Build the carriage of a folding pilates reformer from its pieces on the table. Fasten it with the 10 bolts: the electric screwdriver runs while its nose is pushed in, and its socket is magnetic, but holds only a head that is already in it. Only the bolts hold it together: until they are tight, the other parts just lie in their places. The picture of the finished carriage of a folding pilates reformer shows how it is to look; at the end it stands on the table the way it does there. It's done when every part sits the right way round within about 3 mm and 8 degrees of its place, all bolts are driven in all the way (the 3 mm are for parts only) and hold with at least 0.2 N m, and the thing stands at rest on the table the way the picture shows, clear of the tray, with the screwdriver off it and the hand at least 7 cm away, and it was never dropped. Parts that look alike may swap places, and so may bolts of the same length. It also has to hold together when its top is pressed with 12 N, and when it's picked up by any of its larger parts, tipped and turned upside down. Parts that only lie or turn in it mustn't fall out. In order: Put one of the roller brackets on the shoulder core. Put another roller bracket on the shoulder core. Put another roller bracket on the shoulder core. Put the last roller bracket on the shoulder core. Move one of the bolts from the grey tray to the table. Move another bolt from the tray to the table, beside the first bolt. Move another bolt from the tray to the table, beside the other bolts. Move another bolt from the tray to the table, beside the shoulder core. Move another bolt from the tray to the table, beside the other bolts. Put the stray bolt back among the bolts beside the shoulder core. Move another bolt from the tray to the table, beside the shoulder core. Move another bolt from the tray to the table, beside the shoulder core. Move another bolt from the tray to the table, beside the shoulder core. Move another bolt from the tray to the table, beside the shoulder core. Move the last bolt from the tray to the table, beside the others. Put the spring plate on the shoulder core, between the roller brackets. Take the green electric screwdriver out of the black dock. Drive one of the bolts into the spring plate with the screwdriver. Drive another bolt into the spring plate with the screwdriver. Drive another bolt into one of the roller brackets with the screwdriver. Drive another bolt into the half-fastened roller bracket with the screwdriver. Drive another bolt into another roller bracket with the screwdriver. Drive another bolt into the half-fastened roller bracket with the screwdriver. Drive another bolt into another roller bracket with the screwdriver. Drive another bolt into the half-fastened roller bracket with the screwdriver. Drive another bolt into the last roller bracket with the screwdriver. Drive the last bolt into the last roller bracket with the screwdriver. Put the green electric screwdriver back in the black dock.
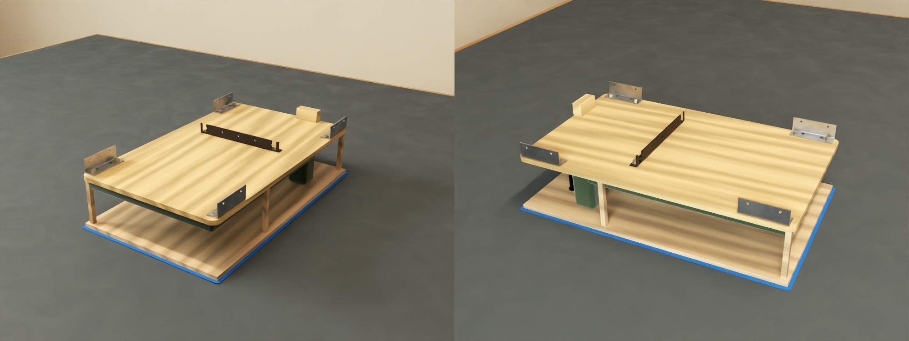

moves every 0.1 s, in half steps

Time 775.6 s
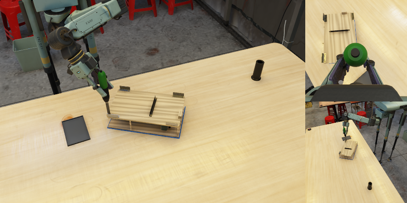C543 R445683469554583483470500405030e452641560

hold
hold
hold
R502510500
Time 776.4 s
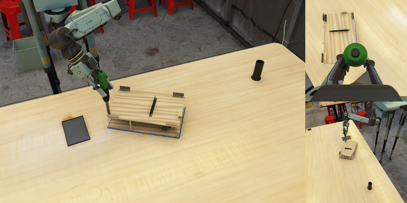C543 R446683469553583483470500405030e452641560

hold
hold
R502508498
hold
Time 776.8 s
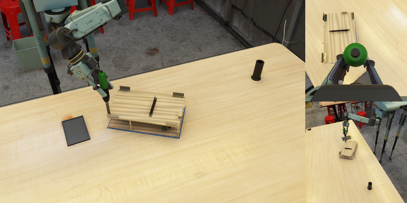C543 R446683469553583484471500404030e452641560

R500508500
hold
hold
hold
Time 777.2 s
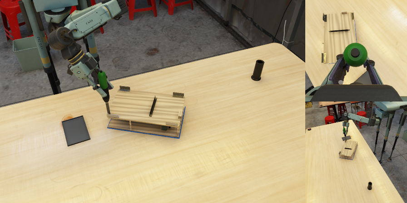C543 R445683469553583483470500405030e452641560

hold
hold
hold
hold
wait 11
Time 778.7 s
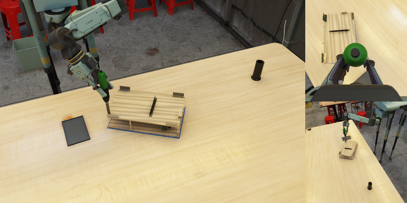C543 R445683469553583483470500405030e452641560

hold
R502506500
R502500500
R502494500
R502484500
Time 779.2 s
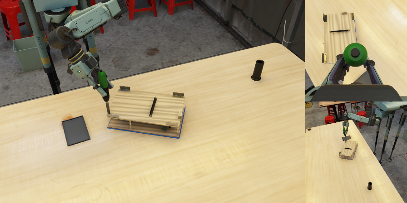C543 R446682469553583484470500405030e452641560

R504474501
R507460507500498500500
R509456517496494503500
R522464533491488508500
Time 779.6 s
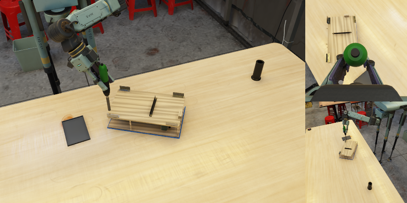C543 R447675471552584484473499404030e451638562

R535474551486482513500
R549486573481476517500
R558496590477470520500
R561506599477466522500
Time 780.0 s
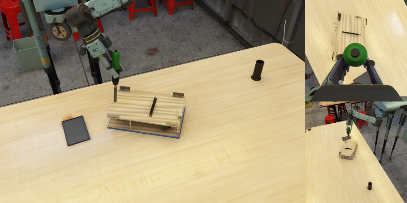C543 R458673487544587480492482402030e457640579

R558512604478464526500e530550617
R554512600480464526500
R554510600480462526500
R551510599480462526500
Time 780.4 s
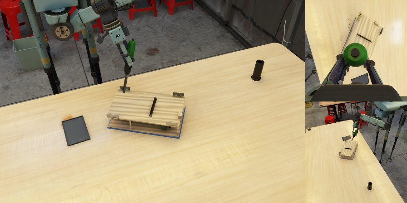C543 R469675508534591476522468408030e461650603

R551512597482464527500
R549516597485462529500
R545518598485462529500
R539522597485460529500
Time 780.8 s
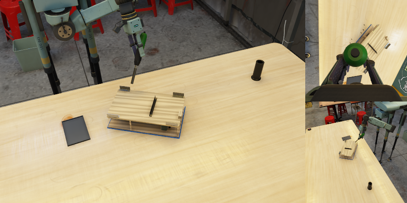C543 R479679528522594472552465422030e460661623

R535526589487460529500
R534542579487460531500
R529560566489460532500
R525578555490456534500
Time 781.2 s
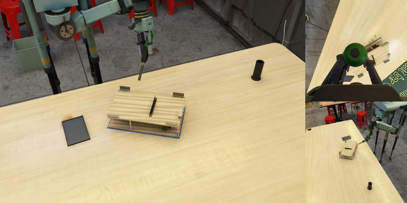C543 R485689544509594468579473444030e455673637

R521588543490454536500
R516588534491460532500
R513582526494466527500
R509562515497478519500
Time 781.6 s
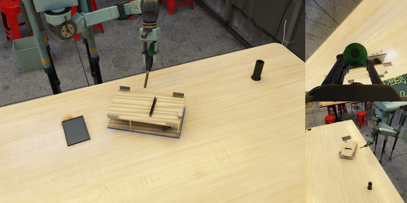C543 R489707550498593464595490469030e451686644

R503544508500486512500
R500524502501492506500
R500512500
R500504500
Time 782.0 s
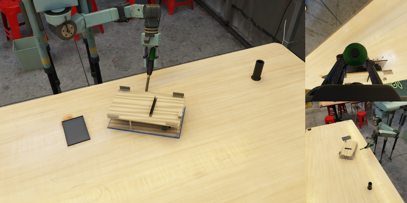C543 R489712550496593464596494474030e450690645

hold
hold
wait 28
R500500500
R499500496498500500500
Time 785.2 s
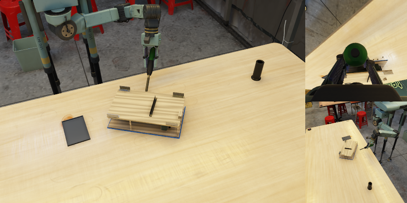C543 R489712550496593464596494474030e450690645

R499502492
R498502488
R498502486
R497504482
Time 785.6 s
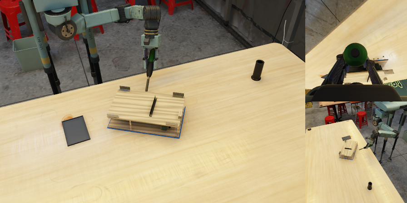C543 R489713548496593463596494474030e451690644

R495504483
R496502487
R498498486
R498498486
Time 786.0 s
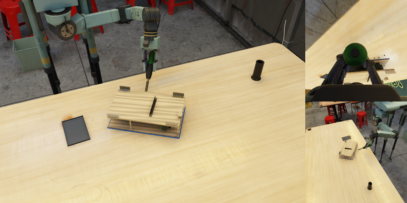C543 R488713544496593463596494474030e452690642

R495498485
R495498485
R497498482
R497498482
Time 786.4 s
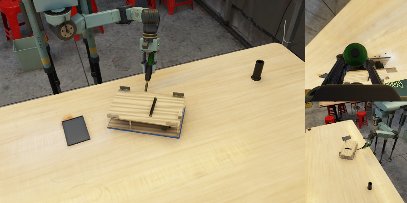C543 R487713541496593463596494474030e454690640

R498498486500502498500
R498498490499506494500
R497500494496512487500
R497502496494516477500
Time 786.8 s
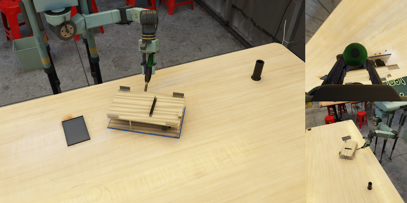C543 R487714539500592462594487468030e454690639

R498502498493520471500
R500502500493520471500
R500502500495514481500
R500502498
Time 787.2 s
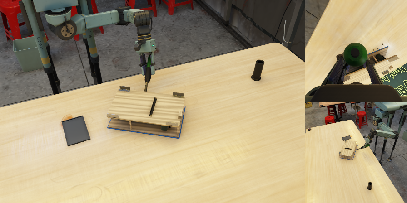C543 R487714539511590457586470459030e451693643

R500502498501496508500
R500504500502486522500
R498506502503478532500
R498504502505474540500
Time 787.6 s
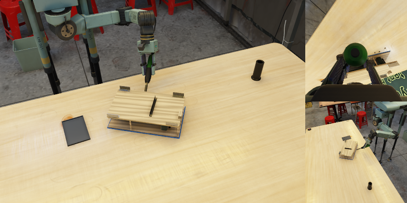C543 R487715539501591459594485469030e452693642

R498502500507472543500
R500500500507472543500
R500498498509470543500
R498498498511470543500
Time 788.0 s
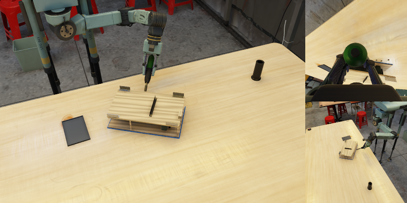C543 R486715539480590463598517488030e456691636

R499496496513472538500
R499496496512474534500
R499496496511480527500
R499498496509486517500
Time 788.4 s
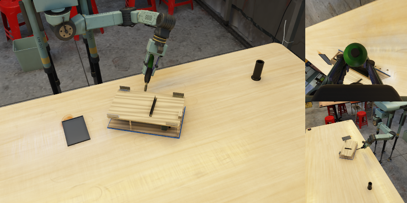C543 R486714539465587465592540506030e459689631

R501498496506492509500
R501500496502498502500
R500500498499502494500
R500500498498506486500
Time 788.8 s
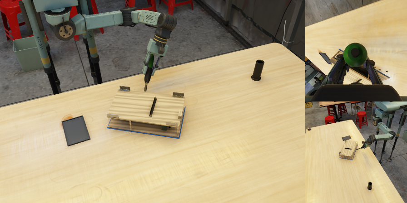C543 R486714538465587466591540507030e459688630

R500500498494512479500
R500502498493518473500
R500502498493522471500
R500500498493524469500
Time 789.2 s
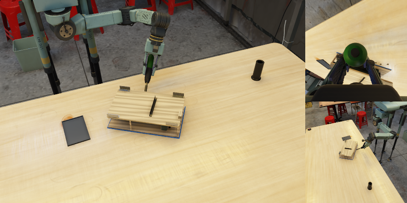C543 R486714538477591465597522494030e458688633

R500500500495522470500
R500500500496520474500
R500496502499516480500
R501490504504512485500
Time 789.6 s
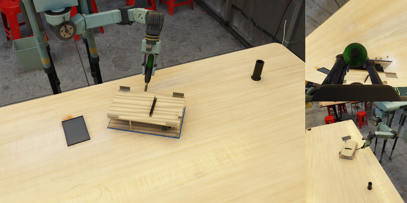C543 R486714538488593465598505482030e456689636

R497482505510510486500
R495472505516508487500
R492468501518508487500
R492466499520508488500
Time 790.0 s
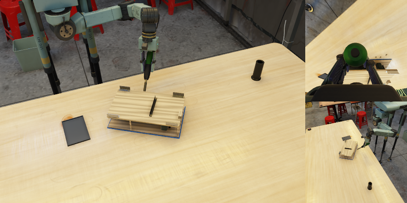C543 R485709539495597476597499476030e458681634

R492474499516506489500
R494482501511504492500e502464489
R496490501
R498494500502500500500
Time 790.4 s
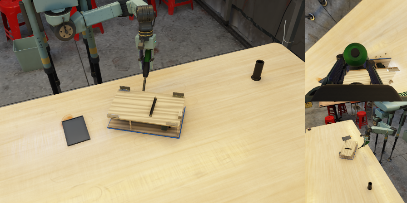C543 R484706539499599483596496473030e458674631

hold
hold
hold
hold
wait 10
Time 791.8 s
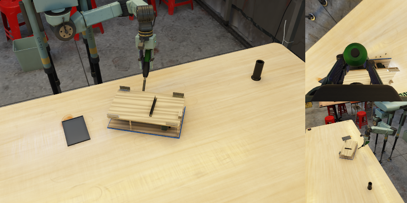C543 R484706539499599483596496473030e459674631

hold
hold
hold
hold
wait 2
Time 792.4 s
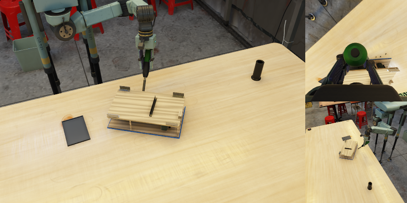C543 R484706539499599483596496473030e459674631

hold
hold
hold
hold
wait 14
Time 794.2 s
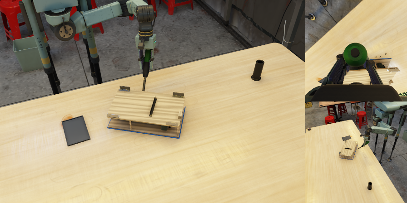C543 R484706539499599483596496473030e459674631

hold
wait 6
R500496500
R500490500500502498500
R500480498500506498500
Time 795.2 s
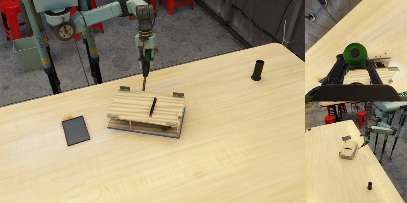C543 R484705539500599483596496472030e458673631

R501462494501512494500
R501440492500522488500e495442495
R502422489501536480500e489422496
R502406489504546473500
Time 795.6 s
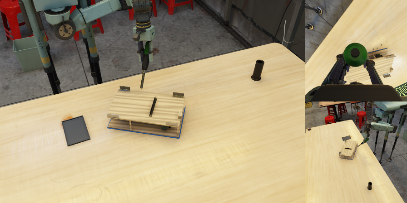C543 R485692537507598484588486454030e458663630

R500408476505552471500
R495418456507554470500
R485440436509552472500
R474460419509550472500
